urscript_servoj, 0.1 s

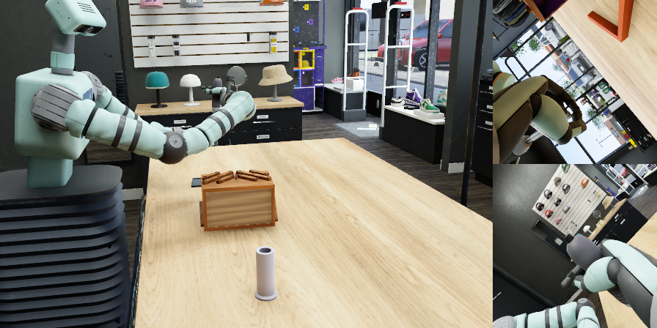R joints 71 11 -24 62 155 -90 54, 480 109 361, -87 47 17, 47 88 -3, 0, tips 11 48 97, 17 24 96, 5 36 64. L joints 48 29 -61 123 7 -121 31, 501 106 177, 70 70 -18, -71 71 0, 0, tips 15 -33 90, 16 -44 92, 5 -36 59. Torso joints 209. Base. Camera 354 -1507 543, 16 95 -27, 99 -17 -3
servoj([1.2456, 0.1859, -0.4159, 1.0770, 2.6979, -1.5626, 0.9414]) # right
rq_move(255) # right
set_thumb([0.011, 0.048, 0.097]) # right
set_index([0.017, 0.024, 0.096]) # right
set_middle([0.005, 0.036, 0.064]) # right
servoj([0.8391, 0.5122, -1.0605, 2.1532, 0.1255, -2.1040, 0.5479]) # left
rq_move(255) # left
set_thumb([0.015, -0.033, 0.090]) # left
set_index([0.016, -0.044, 0.092]) # left
set_middle([0.005, -0.036, 0.059]) # left
set_torso([0.209])
set_base([0.000, 0.000, 0.0000])

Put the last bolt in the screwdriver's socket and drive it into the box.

servoj([1.2474, 0.1857, -0.4166, 1.0773, 2.6959, -1.5619, 0.9407]) # right
set_thumb([0.018, 0.059, 0.091]) # right
set_index([0.019, 0.017, 0.090]) # right
set_middle([0.005, 0.035, 0.061]) # right
set_thumb([0.015, -0.036, 0.089]) # left
set_index([0.015, -0.043, 0.091]) # left
set_base([0.000, 0.000, -0.0002])
